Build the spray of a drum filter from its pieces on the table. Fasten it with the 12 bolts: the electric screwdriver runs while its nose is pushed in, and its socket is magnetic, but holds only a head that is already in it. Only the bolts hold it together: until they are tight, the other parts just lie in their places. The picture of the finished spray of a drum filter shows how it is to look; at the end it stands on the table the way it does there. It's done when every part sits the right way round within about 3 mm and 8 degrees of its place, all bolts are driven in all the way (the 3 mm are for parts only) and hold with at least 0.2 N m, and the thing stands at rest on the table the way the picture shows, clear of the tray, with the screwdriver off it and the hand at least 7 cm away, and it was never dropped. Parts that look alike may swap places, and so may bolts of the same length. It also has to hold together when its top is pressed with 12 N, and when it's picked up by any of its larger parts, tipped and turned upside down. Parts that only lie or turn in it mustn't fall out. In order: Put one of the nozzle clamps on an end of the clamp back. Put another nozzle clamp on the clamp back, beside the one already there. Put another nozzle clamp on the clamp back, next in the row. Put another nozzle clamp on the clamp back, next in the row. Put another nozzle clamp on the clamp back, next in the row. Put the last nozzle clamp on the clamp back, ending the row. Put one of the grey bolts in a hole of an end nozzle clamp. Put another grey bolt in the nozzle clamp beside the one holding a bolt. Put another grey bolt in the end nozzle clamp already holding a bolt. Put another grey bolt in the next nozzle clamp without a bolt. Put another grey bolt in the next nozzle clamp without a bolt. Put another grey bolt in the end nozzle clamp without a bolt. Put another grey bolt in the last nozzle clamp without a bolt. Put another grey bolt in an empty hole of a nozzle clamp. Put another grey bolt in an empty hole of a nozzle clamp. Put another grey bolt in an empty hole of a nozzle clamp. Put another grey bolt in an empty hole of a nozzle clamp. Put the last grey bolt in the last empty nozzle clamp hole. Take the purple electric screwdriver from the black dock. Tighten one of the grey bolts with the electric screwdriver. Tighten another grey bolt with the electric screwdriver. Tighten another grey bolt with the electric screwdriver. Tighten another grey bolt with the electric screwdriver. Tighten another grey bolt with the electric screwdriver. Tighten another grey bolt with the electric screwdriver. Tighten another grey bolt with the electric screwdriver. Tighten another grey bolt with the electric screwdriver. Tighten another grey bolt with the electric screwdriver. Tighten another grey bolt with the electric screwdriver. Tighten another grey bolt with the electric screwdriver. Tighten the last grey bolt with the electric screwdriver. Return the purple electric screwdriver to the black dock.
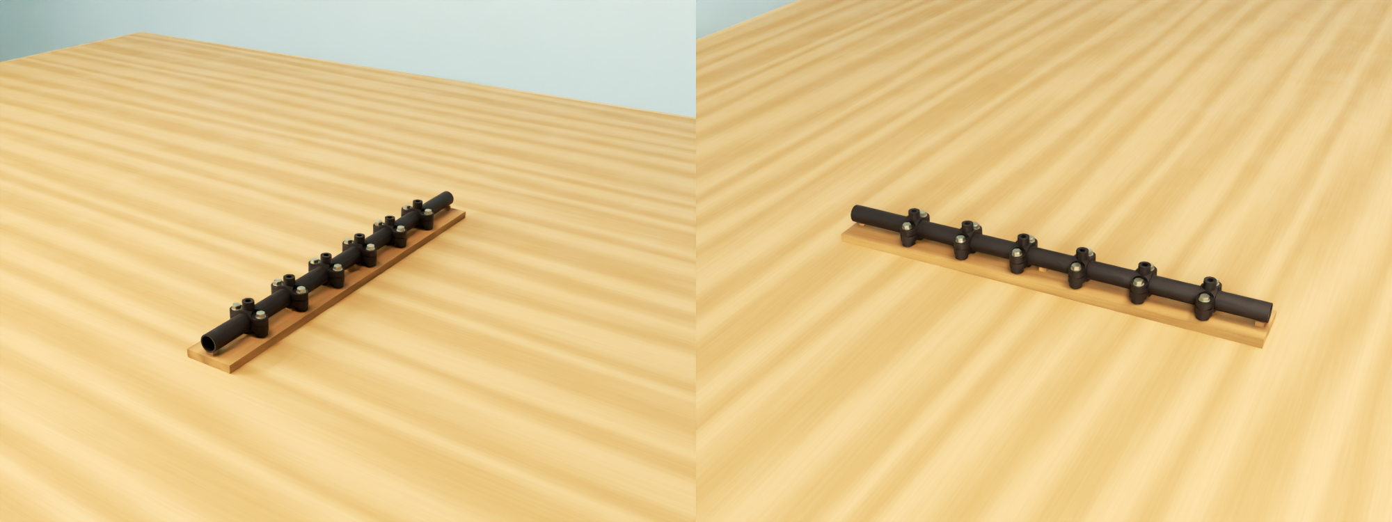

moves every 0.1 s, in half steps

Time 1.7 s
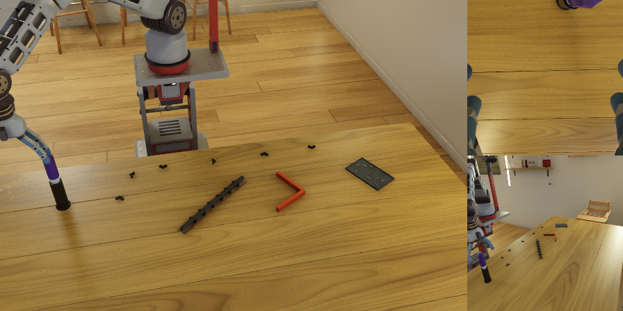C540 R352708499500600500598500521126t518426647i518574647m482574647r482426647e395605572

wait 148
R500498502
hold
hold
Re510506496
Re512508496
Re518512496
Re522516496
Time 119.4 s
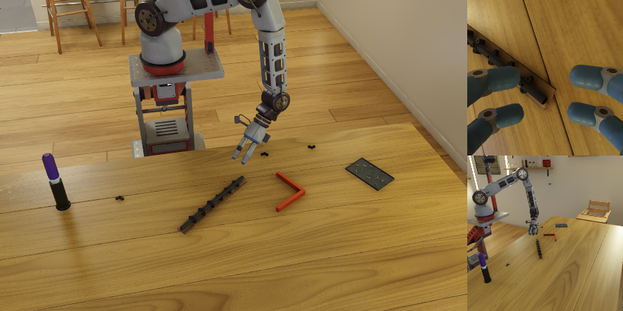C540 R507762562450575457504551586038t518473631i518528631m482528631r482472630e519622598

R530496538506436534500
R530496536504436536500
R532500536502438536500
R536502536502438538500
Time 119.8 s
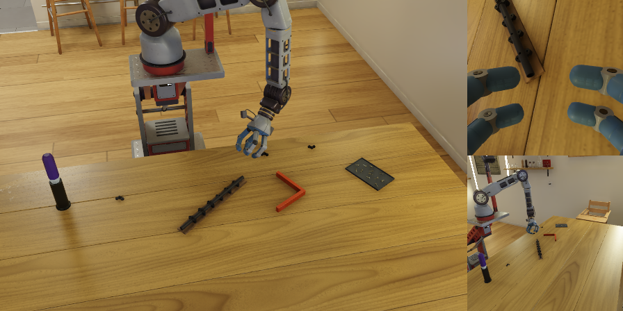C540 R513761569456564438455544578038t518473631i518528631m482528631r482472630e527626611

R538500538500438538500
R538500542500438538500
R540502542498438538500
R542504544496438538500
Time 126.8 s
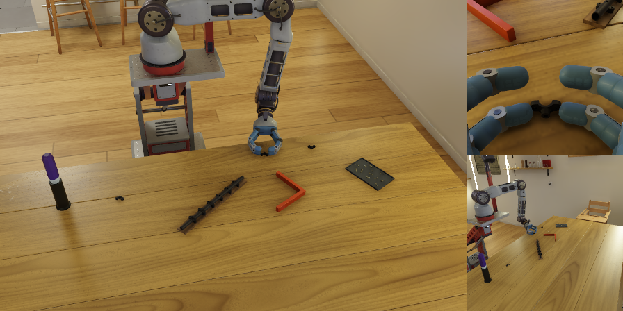C540 R531773584496544410400501505023t518480631i518519631m482520631r482480631e540651640

Rt500504497i500491496m500490496r500509495
Rt500501500i500500501m500499500r500501500
Rt500500501i500503502
Ri500505502
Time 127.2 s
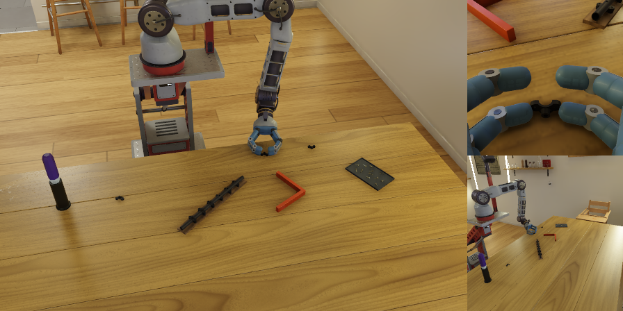C540 R531773584496544410400501505019t518481630i518517630m482520631r482480631e540651640

Rr500501499
hold
hold
hold
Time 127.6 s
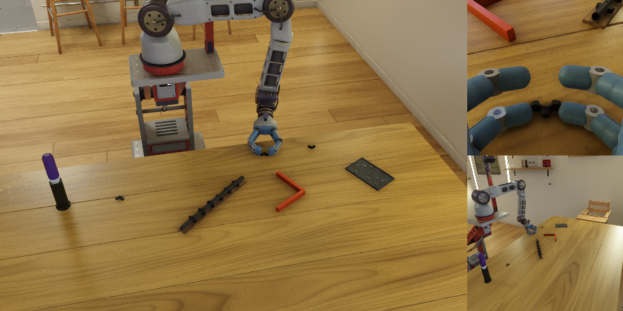C540 R531773584496544410400501505021t518481631i518519630m482520631r482480631e540651640

Rm500498499
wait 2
Rr500502499
hold
R500494500m500498499
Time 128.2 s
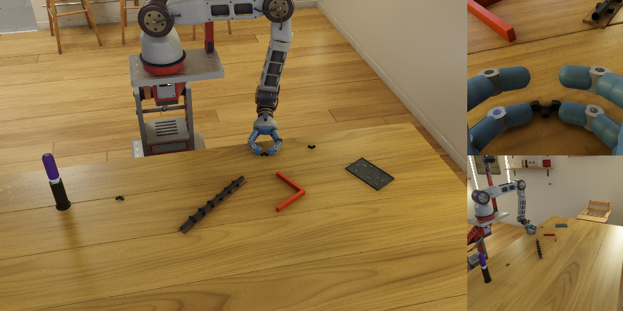C540 R531773584496544410400501505022t518481631i518519630m482520631r482480631e540651640

R500486500
R498478496500504498500
R492474492502512494500
R486474484504522486500r500503499
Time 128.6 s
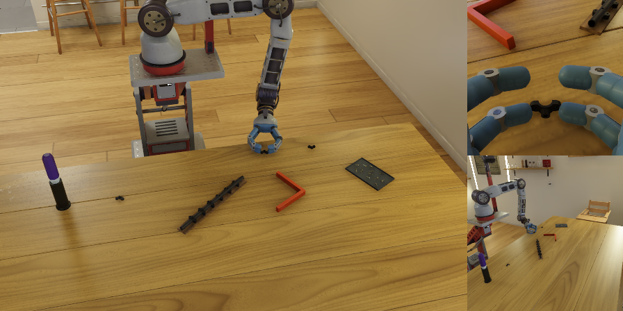C540 R530769583494544410400502508022t518481631i518519630m482520631r482480631e540647639

R480476476506532478500m500497499
R474482470506542470500
R468488466506550466500
R468492466504554464500
